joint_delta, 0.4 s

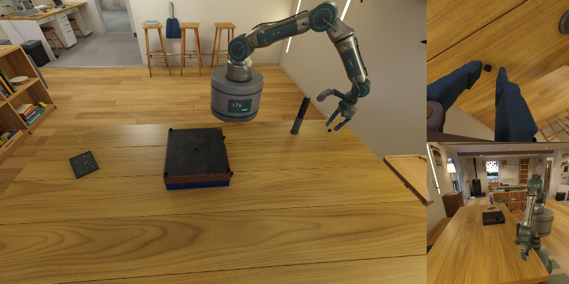R joints -57 57 83 3 50 -81, 346 496 808, -13 -14 -98, -69 -70 19, 32. Torso joints 208. Base. Camera 1202 -250 1467, -74 7 -67, 7 100 2

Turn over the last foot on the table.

R505507499516491552490 B500500500
